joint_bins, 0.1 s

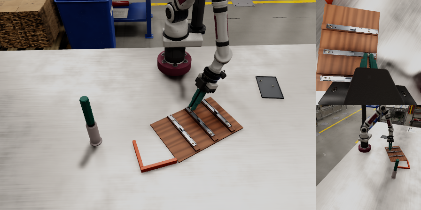R joints -26 35 123 -61 38 123, 335 49 808, 17 -39 -91, -87 -49 5, 6. Camera 1082 -115 1591, -70 2 -72, 3 100 0

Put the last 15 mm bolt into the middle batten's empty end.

127 131 127 127 127 131 0
